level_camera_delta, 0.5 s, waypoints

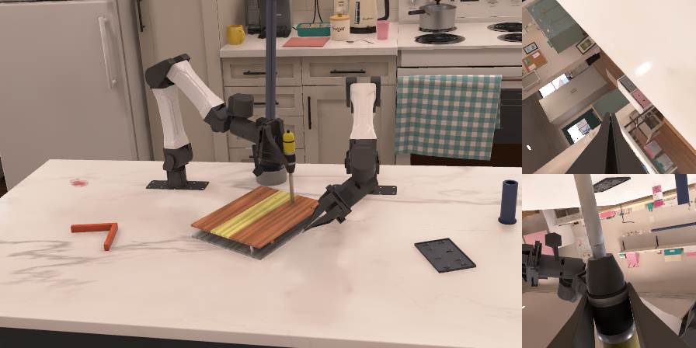R 36 704 1808, 78 17 -60, 61 -1 79, 32. L 62 752 1479, -79 37 -48, 58 70 -41, 1. Camera 1634, -2 38 93, 100 6 0

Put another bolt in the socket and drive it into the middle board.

R500500500500500500496 L465485534471525502499
